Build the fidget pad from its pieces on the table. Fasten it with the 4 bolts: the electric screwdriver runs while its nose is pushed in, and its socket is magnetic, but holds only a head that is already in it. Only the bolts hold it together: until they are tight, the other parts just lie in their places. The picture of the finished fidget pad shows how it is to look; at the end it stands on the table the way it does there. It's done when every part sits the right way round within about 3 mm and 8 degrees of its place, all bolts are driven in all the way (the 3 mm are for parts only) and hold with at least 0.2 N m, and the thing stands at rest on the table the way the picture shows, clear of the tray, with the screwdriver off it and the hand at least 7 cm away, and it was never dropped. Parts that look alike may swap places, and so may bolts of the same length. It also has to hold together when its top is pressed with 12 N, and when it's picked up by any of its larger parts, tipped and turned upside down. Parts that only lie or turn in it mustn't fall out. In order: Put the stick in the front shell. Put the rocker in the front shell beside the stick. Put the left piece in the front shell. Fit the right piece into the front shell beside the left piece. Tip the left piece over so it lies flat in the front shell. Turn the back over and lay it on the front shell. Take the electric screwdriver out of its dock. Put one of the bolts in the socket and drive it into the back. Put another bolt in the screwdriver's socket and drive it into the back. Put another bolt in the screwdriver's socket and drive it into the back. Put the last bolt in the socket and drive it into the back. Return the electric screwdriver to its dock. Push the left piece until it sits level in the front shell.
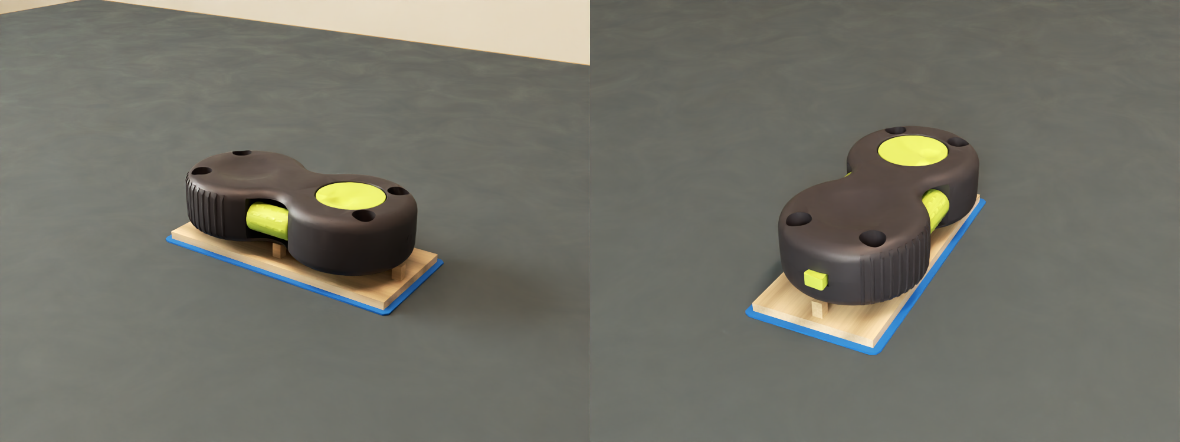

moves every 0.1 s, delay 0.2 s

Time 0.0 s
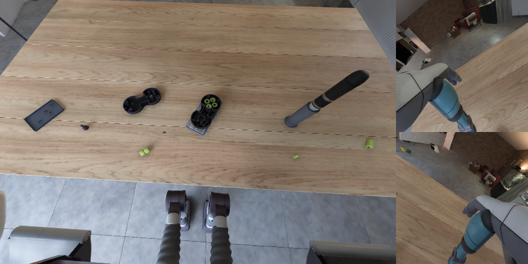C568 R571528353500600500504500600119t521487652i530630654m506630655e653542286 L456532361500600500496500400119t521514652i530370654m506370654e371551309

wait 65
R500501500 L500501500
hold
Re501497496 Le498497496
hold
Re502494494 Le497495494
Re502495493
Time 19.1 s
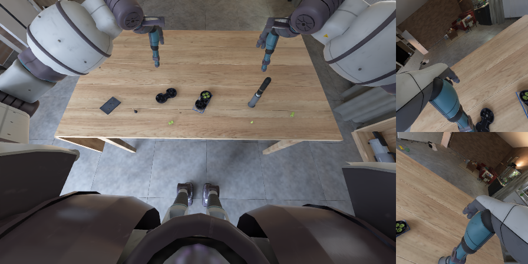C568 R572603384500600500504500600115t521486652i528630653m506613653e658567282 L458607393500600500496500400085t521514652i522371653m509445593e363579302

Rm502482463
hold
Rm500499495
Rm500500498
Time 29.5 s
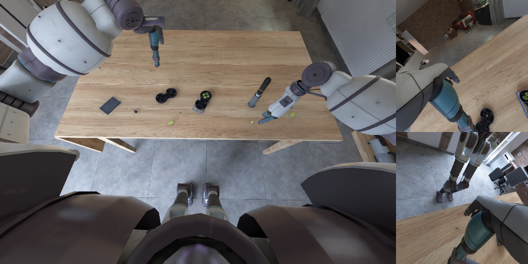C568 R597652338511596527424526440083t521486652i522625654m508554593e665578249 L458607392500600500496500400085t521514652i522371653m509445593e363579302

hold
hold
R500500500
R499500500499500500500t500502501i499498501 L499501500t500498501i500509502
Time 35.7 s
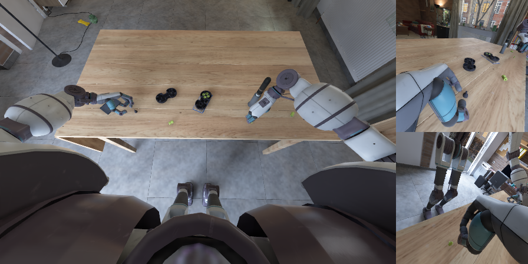C568 R579669338500600500415500447000t524550633i528563634m509556580e652599261 L395679357554577466446500416013t524465633i526418635m509446593e345586257

L512504501
Rt503513493i503489493 L516506502
Ri502490494m500500501 L517509503
L514511503
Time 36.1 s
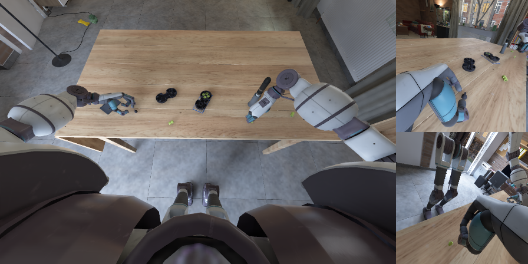C568 R579669338500600500415500447000t524550633i528563635m509556579e652599261 L399680358554577466446500416013t524465633i526418635m509446593e345587258

Ri502489493 L508511502
Rt502513493 L503509501
R500500500t502512493 L500506501
L499504500
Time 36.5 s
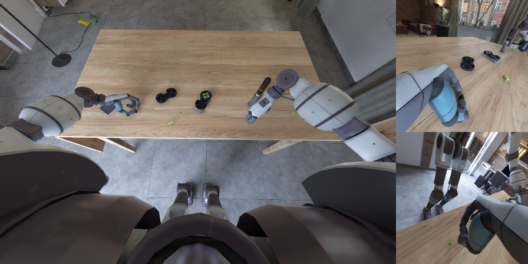C568 R579669338500600500415500447000t524550633i530563634m509556580e652599261 L403684359554577466446500416013t524465633i526418635m509446593e347591259

L499502500
Rt502513493
Lt500499500i500501500
Lt500496500i500504500
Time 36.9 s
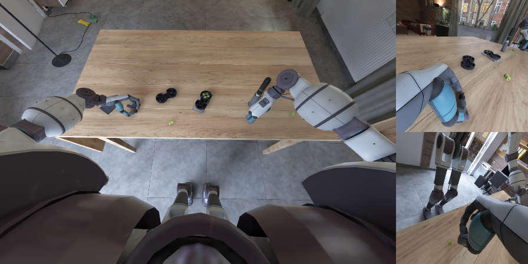C568 R579669338500600500415500447000t524550633i530563634m509556580e652599261 L403685359554577466446500416013t524465633i526419635m509446593e348592259

Lt500495500i500505500
Li501505500
Li501505500
Li501505500
Lt500498500i500505500
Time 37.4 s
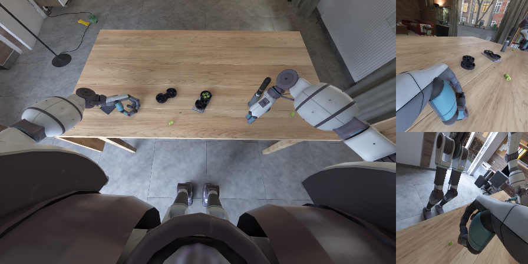C568 R579669338500600500415500447000t524550633i530563634m509556580e652599261 L403685359554577466446500416005t524461633i527424635m509446593e348592259

Lt500497500i500505500
Lt500500499i500501499
Lt500498498i500502498m500500498
Lt501496497i501504497m500501496
hold
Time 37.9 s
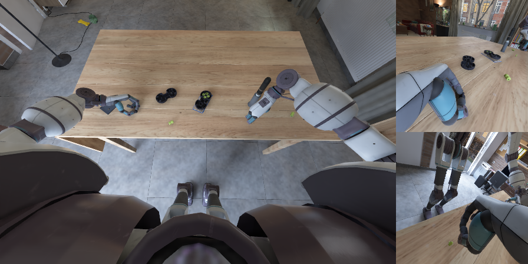C568 R579669338500600500415500447000t524550633i530563634m509556580e652599261 L403685359554577466446500416003t524460634i527428636m509446593e348592259

Lt501495498i501505498m500500496
Lm500500496
Lm500500496
Lm500500496
